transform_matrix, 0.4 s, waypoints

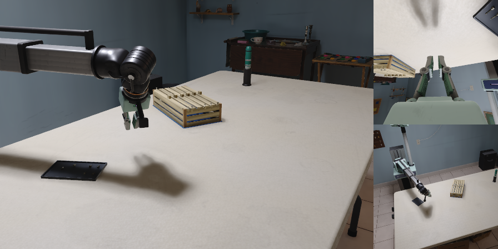R 729 303 101, -46 31 -83, -53 -85 -2, 11. Base. Camera 1403 -390 449, -53 77 -35, 82 57 -1
matrix: 0.710 -0.534 -0.458 0.729 -0.437 -0.845 0.309 0.303 -0.552 -0.019 -0.834 0.101; gripper: 0.011
base: 0.000 0.000 0.000

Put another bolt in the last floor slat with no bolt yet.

matrix: 0.419 -0.810 -0.410 0.714 -0.580 -0.586 0.566 0.139 -0.699 0.001 -0.716 0.056
